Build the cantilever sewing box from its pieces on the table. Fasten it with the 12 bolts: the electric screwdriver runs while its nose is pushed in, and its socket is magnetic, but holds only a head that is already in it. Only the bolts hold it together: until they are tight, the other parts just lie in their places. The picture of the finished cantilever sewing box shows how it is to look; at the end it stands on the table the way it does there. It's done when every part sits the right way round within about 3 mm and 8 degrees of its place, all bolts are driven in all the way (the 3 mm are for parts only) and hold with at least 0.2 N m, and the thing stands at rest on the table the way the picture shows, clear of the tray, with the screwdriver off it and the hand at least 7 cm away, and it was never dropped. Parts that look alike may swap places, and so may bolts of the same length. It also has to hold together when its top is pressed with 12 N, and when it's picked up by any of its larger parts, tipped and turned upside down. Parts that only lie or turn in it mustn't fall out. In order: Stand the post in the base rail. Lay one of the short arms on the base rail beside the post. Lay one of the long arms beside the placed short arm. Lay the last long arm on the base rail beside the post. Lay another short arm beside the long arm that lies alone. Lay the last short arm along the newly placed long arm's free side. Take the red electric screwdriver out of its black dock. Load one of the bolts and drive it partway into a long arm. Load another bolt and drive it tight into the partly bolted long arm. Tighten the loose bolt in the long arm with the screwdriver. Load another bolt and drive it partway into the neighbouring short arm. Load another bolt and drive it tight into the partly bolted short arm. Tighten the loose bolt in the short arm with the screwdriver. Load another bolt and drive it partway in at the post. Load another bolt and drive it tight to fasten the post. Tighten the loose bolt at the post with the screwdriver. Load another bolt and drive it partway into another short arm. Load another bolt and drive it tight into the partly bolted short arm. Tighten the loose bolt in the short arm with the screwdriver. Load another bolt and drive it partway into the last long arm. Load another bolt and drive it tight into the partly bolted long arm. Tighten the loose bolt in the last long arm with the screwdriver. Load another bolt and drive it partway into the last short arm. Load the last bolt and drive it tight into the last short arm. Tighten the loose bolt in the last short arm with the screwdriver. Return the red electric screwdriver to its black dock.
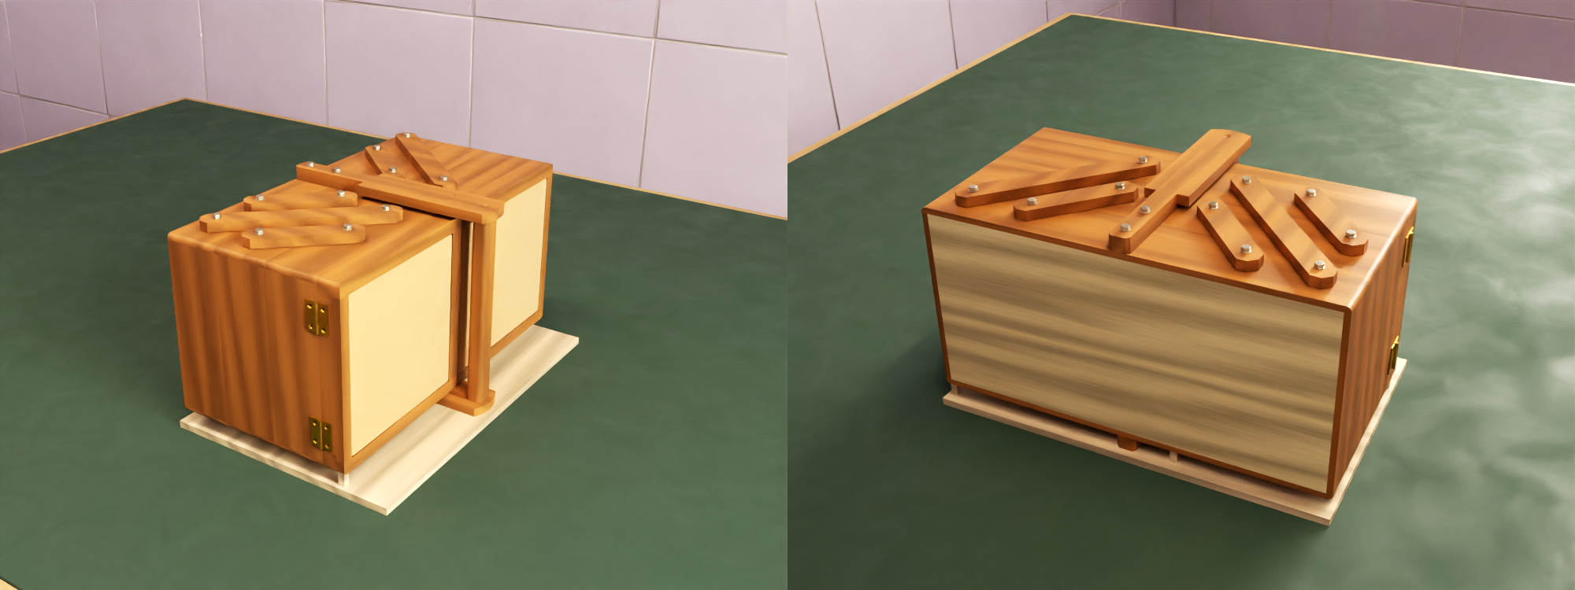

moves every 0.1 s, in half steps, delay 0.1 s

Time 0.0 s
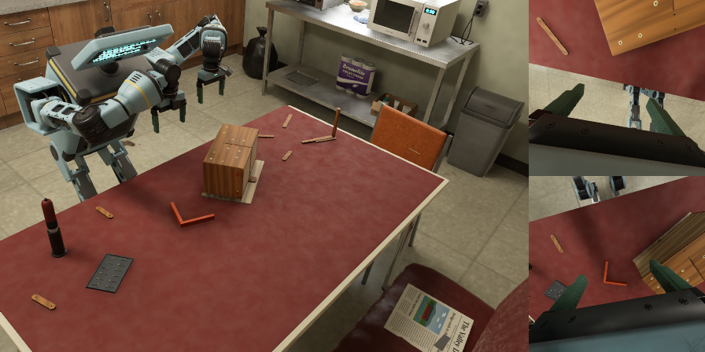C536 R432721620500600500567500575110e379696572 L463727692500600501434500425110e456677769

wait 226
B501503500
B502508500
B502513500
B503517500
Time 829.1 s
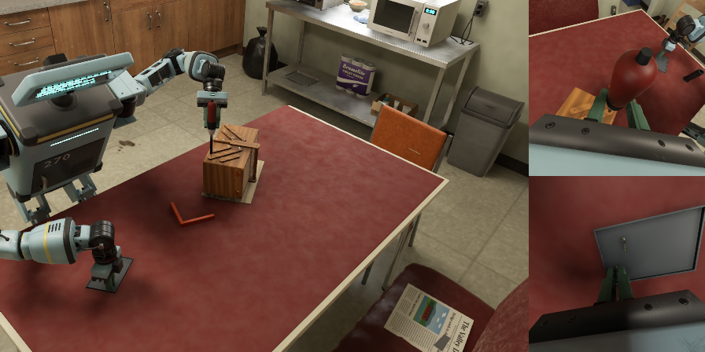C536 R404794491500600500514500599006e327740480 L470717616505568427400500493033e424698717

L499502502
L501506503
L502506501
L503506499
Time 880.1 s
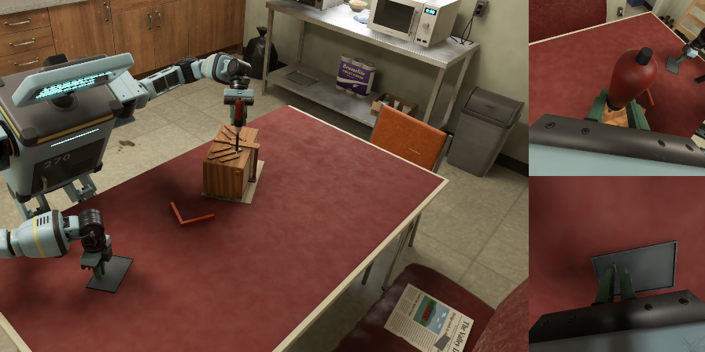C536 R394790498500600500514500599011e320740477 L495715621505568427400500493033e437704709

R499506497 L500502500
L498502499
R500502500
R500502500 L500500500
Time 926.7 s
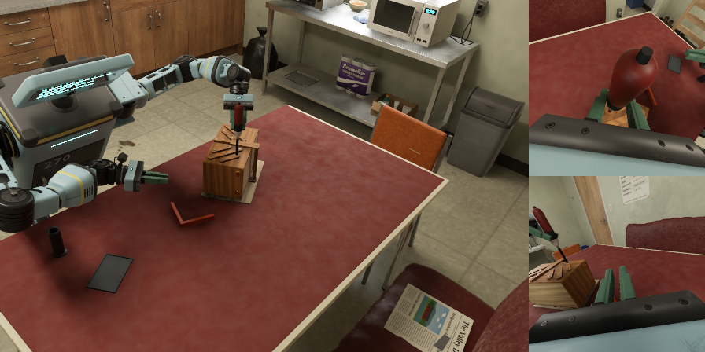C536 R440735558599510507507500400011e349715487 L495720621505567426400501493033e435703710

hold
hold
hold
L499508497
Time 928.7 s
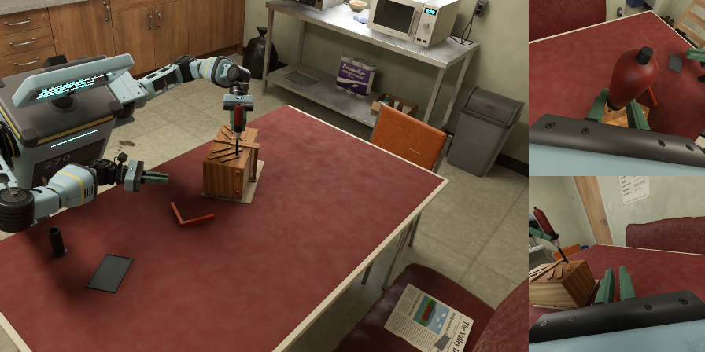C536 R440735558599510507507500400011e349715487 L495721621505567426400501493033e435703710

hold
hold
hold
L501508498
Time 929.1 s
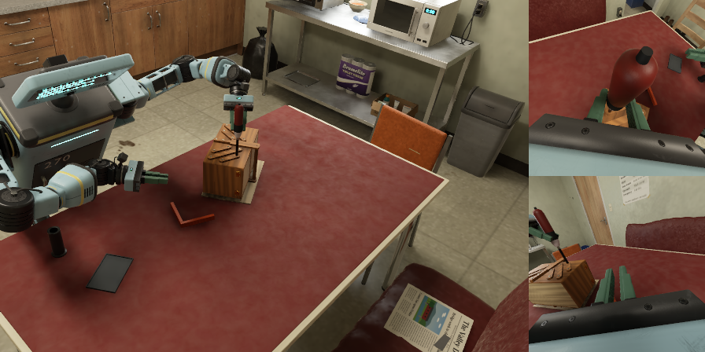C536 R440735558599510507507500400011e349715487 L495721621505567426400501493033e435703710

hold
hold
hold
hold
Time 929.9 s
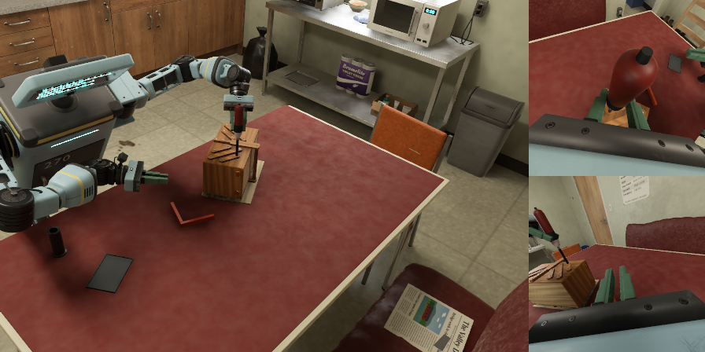C536 R440735558599510507507500400011e349715487 L495721621505567426400500493033e435703710

hold
hold
hold
hold
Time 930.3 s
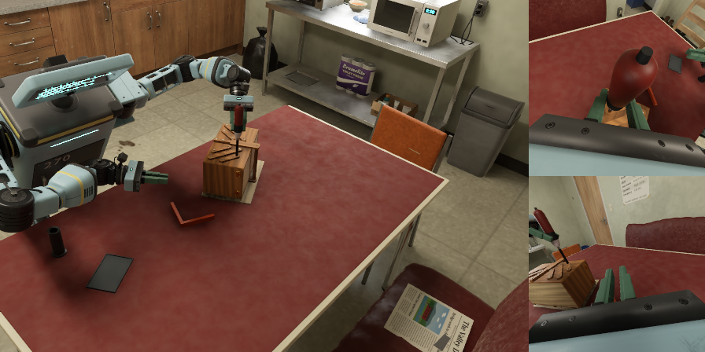C536 R440735558599510507507500400011e349715487 L495721621505567426400500493033e435703710

hold
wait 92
R500494500 L499504497
R500482500 L499494497
R502468501 L499484497
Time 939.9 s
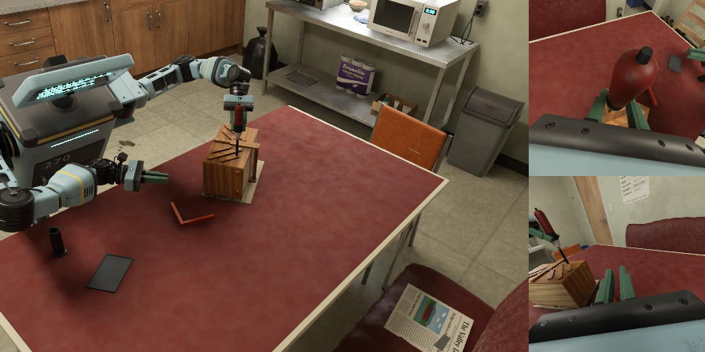C536 R440734558599510507507500400011e349715487 L495721621505567426400501493033e435703710

R502456501 L499474497
R496450494511502506500e491458496 L488458491
R486454482534506517500 L475458476e511508493
R470462465556510528500 L459466457
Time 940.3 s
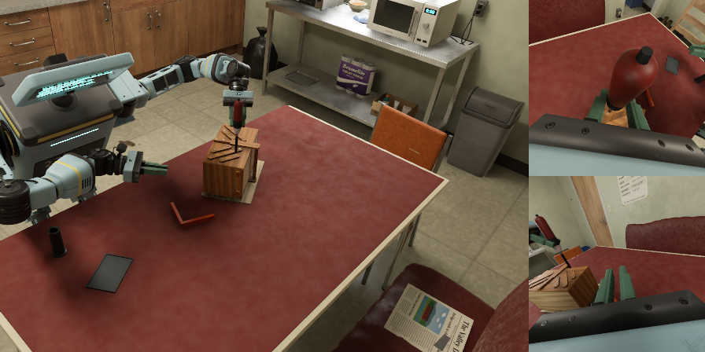C536 R439724557599513507506507400011e349708487 L493714619505567426400500493033e436702709

R455476444568516536500 L443480436
R442478433571522538500e424476458 L432486425
R434490430571526539500 L429496422
R433496428567530538500 L433500423
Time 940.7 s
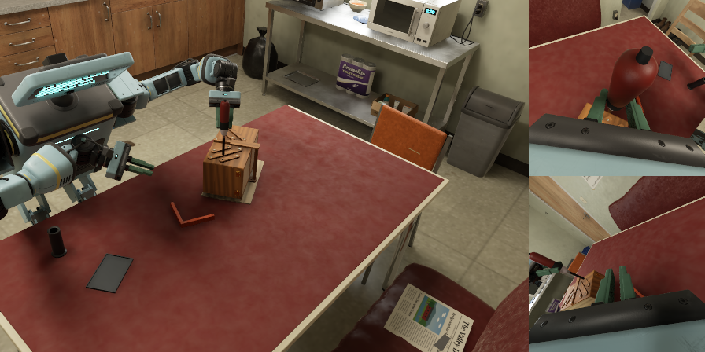C536 R429719545593536506484554417011e336704479 L480711605505568427400501493033e440705706

R435502424563532537500 L435504424
R435504418559536535500 L432504425
R433506417555540536500 L426506429
R429508416553542535500 L424506429
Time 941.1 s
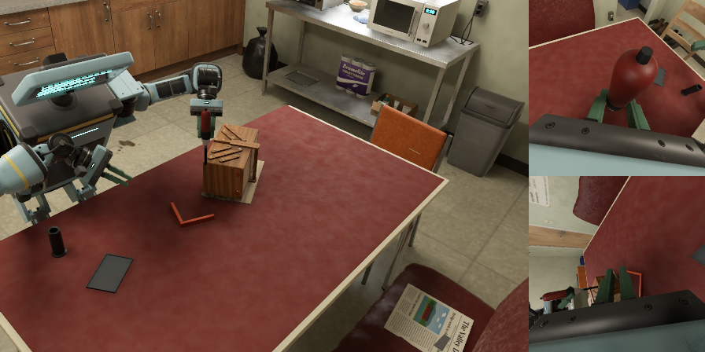C536 R414719527582557506450576458011e317703472 L466712588505568427400501493033e449710698

R427510415549544534500 L428510426
R429514416545546534500e425496495 L430510424e548520411
R431514416543550533500 L431508429
R429510417540552534500 L430508431
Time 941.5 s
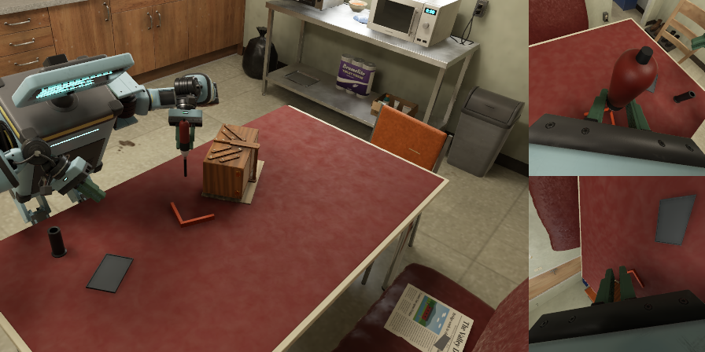C536 R398722509567574504425566508011e299703470 L450715572505568427400501493033e459716680

R429508417537554533500 L431510427
R429512416535558532500e453492506 L430516424
R429510417532562534500 L430516424
R428510419530564535500 L430514424
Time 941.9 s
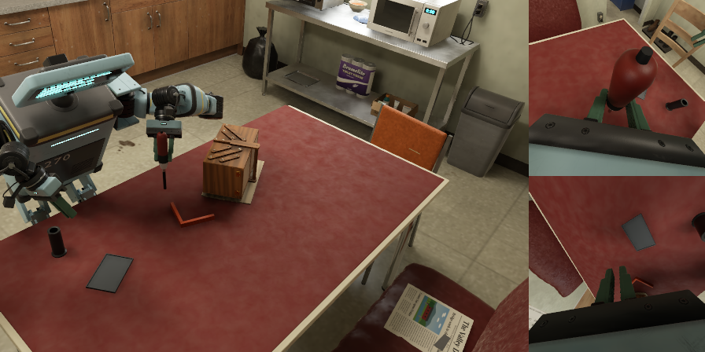C536 R383723491548587503427539556011e287702471 L434717556505567426400501493033e466718657

R428514419525566535500 L428512426
R428512419521570534500 L428506426
R424512424517574534500e483490504 L426508425
R431510433513574535500 L428512426
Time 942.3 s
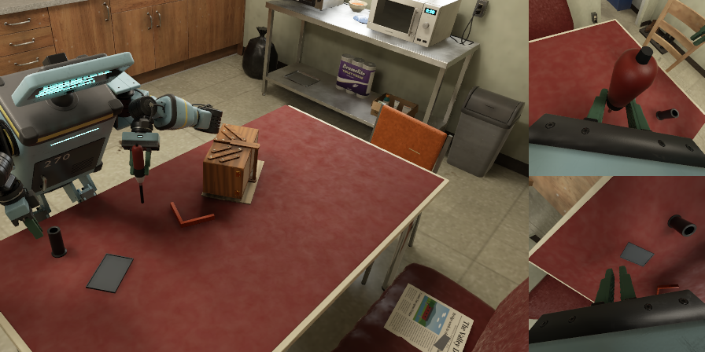C536 R366726473526597502460509591011e281702472 L419720539505567426400501493033e466718631

R443508442507572533500 L429514426
R461508457504560529500 L431518427
R479502477500542522500 L429514426
R493500491498524512500 L429514426
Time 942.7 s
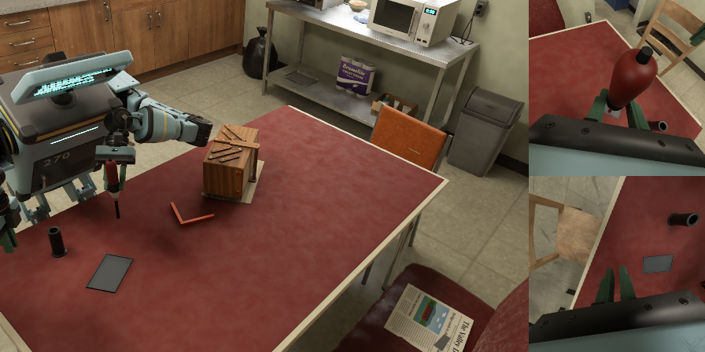C536 R355727462504600501508499600011e281700472 L403724522505567426400501493033e458717608

R497500497499510504500 L429516428
L430516431e445496426
R500500500500500500500e499494502 L435514435
L448510446497500501500
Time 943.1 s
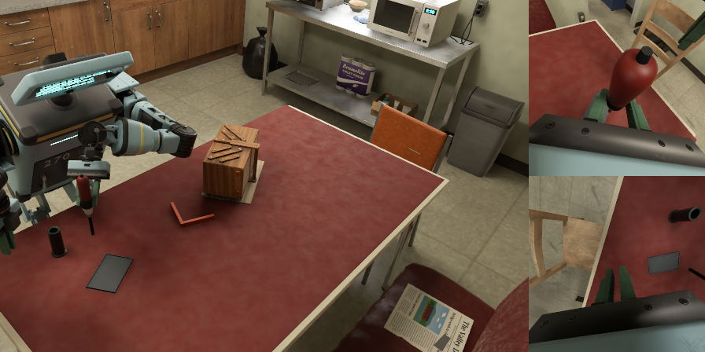C536 R355728461500600500515500599011e283700471 L387728506506567426400501493033e446716590

L465506463
R501502503 L481506478
L493502489
hold
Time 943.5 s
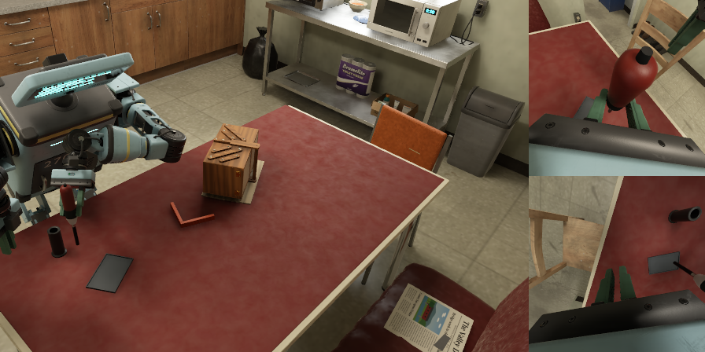C536 R355727462500600500515500599011e283699472 L380729499505567426400500493033e438717582

L502498501500500500500
hold
hold
hold
B495500500
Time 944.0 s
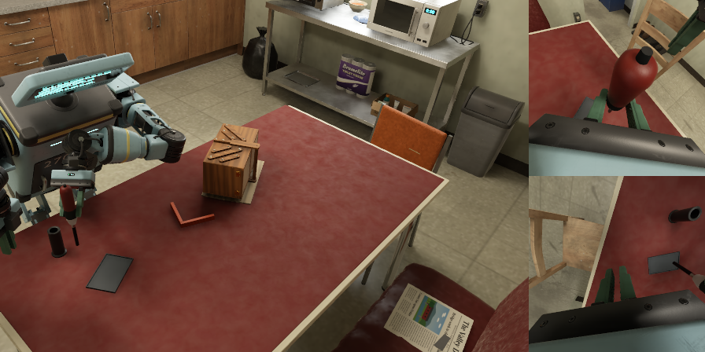C536 R355727462500600500515500599011e283699472 L380729499505567426400500493033e438717581

B483500500
B468500499
B455500499
B447500499
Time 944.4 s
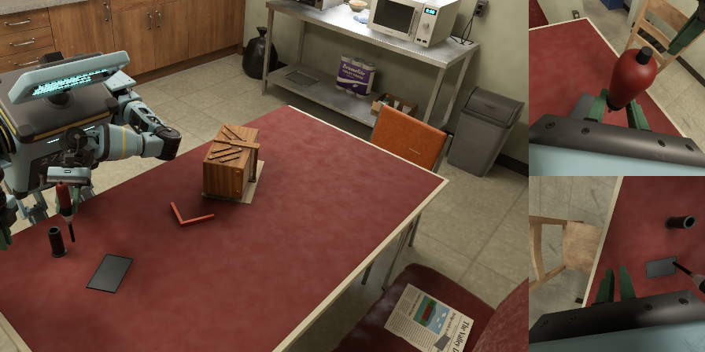C536 R348728467500600500515500599011e278699477 L374730504505567426400500493033e433717586

B446500499
B451500499
B461500500
B474500500
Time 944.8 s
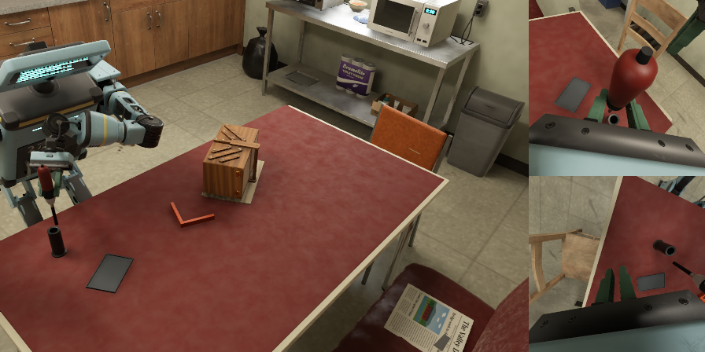C536 R330727484501600500516500599011e260699492 L356729521505567426400500493033e416717601

B490500500
hold
hold
hold
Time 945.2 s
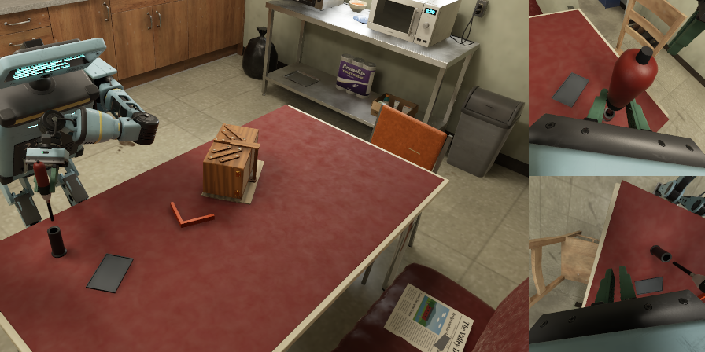C536 R328727486500600500516500599011e255699497 L353729523505567426400500493033e411717606

hold
hold
hold
hold
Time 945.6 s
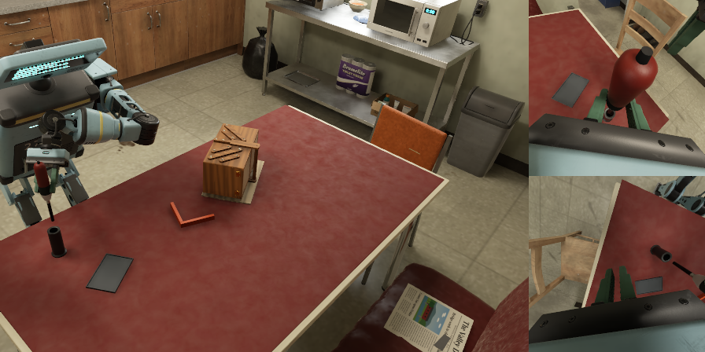C536 R328727486500600500516500599011e256699497 L353729523505567426400500493033e411717606

hold
hold
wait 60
L500500500
L498510499
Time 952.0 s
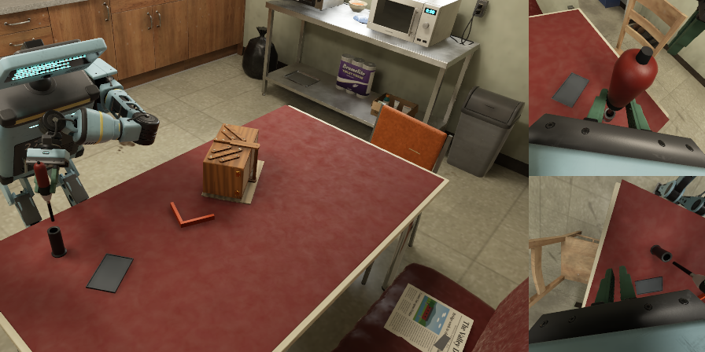C536 R328727486500600500516500599011e256699497 L353729523505567426400500493033e411717606

L498520499
L496524500
L496524500
L494526500
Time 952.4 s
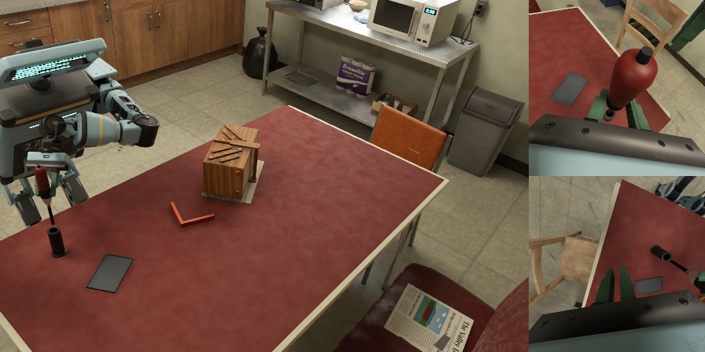C536 R328727486500600500516500599011e256699497 L353733523505567426400500493033e411719606

L494526498
L498524499
L500526500
L502534501
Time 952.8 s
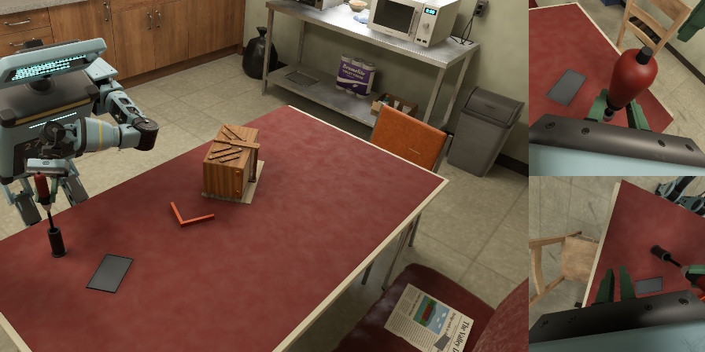C536 R328727486500600500516500599011e256699497 L352739523505567426400500493033e410723606

L502542501
L499548502e500520504
L496548500
L497548501
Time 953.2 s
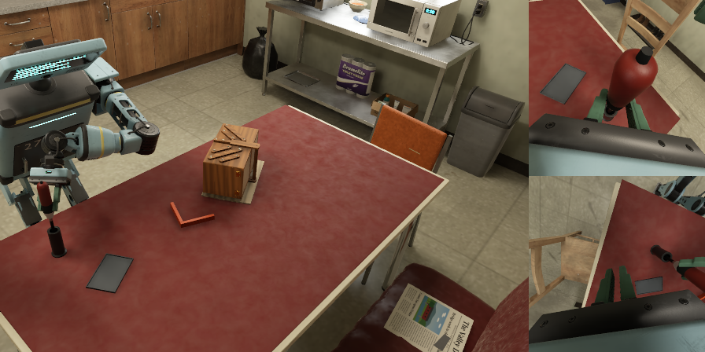C536 R328727486500600500516500599011e256699497 L352748523505567426400500493033e411728607

L499548504
L501538503
L504526501
L502514501
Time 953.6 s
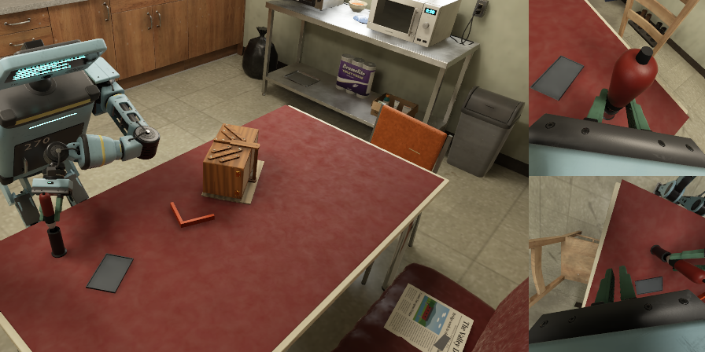C536 R328727486500600500516500599011e256699497 L351758523505567426400500493033e410734609

hold
hold
hold
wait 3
L500504500
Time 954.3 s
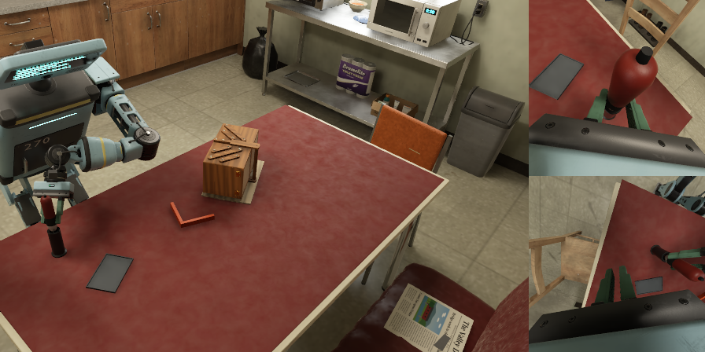C536 R328727486500600500516500599011e256699497 L352760523505567426400500493033e410735609

L502508501
L502512501
L500510500
L500510500
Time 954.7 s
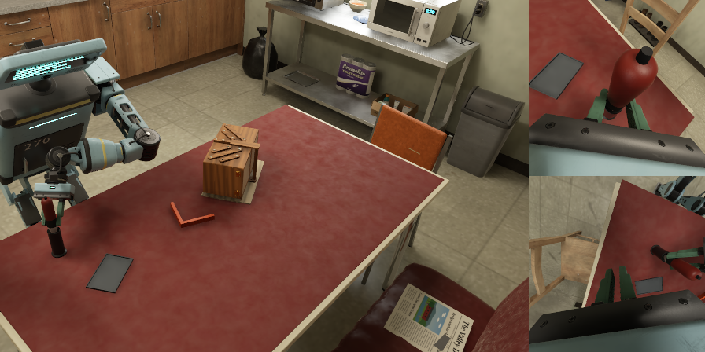C536 R328727486500600500516500599011e256699497 L352763523505567426400500493033e410736610

L497508501
L499510502e500498500
L500498500
hold
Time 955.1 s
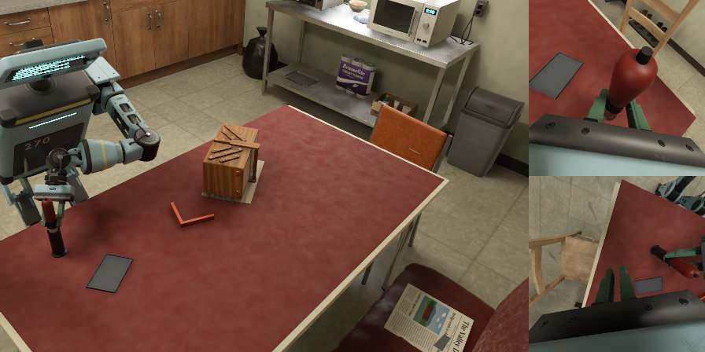C536 R328727486500600500516500599011e256699497 L352763523505566425400500493033e410737610

hold
hold
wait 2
L500500500500500500531e496508499
hold
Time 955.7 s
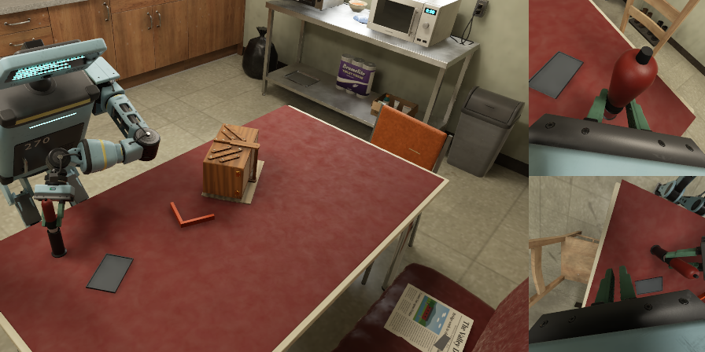C536 R328727486500600500516500599011e256699497 L352763523505567426400500493033e410736610

hold
hold
hold
hold
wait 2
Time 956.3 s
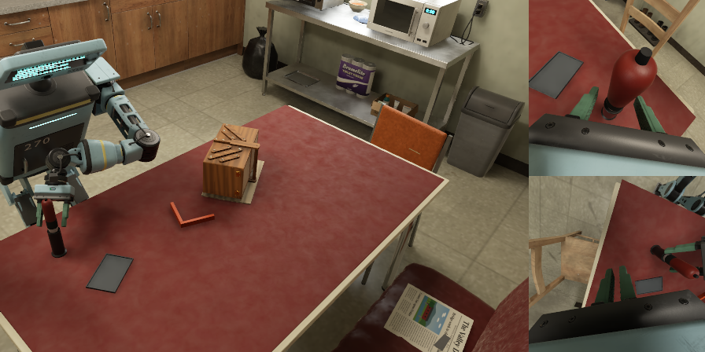C536 R328727486500600500516500599011e256699497 L352763523505567426400500493064e410737610

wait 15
L499498504
L500492513
L500484522
L501476530
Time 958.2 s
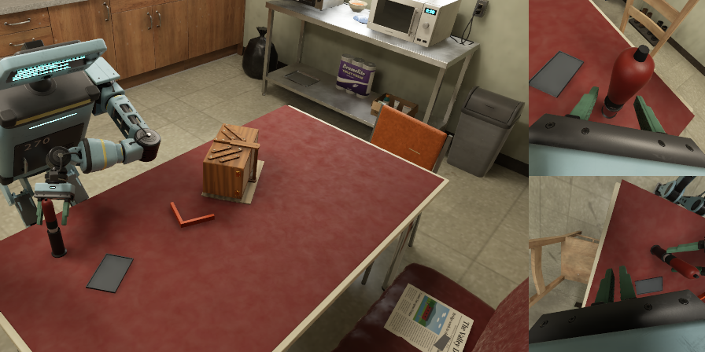C536 R328727486500600500516500599011e256699497 L352762525505567426400500493064e411737610

L500468534
L499456538
L497450537
L497458531e509472499
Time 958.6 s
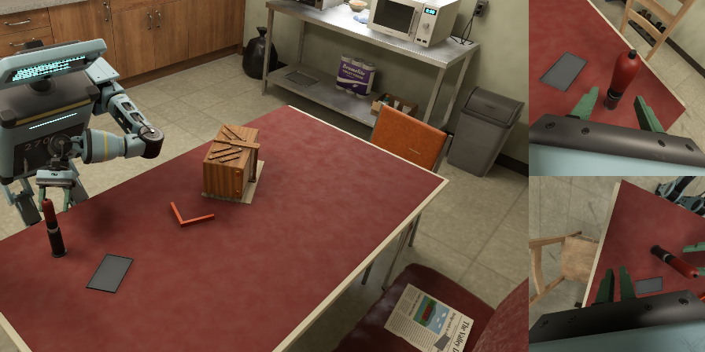C536 R328727486500600500516500599011e256699497 L352755531505567426400500493064e414734612

L499470519
L502484507
hold
L500500500
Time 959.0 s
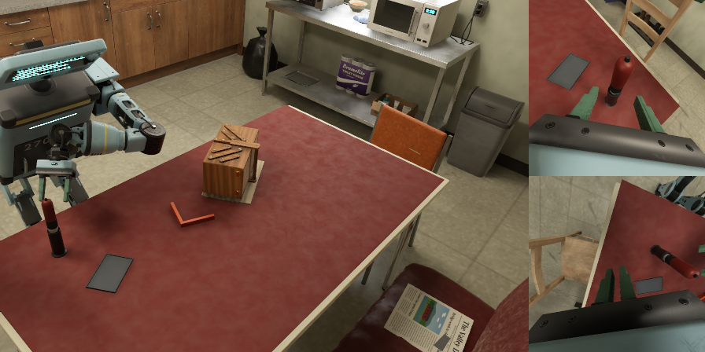C536 R328727486500600500516500599011e256699497 L352748536505567426400500493064e415730612

hold
hold
hold
hold
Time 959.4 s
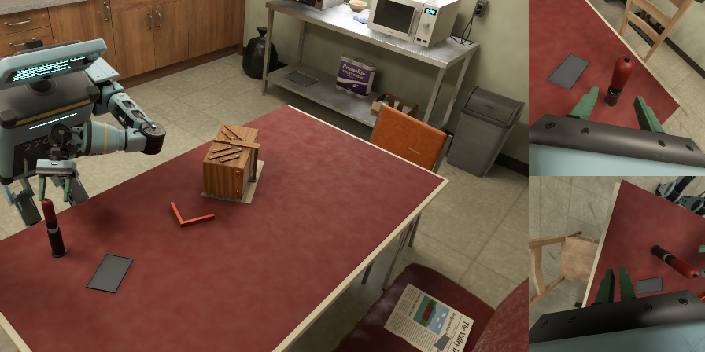C536 R328727486500600500516500599011e256699497 L352748536505567426400500493064e415730612

hold
hold
hold
hold
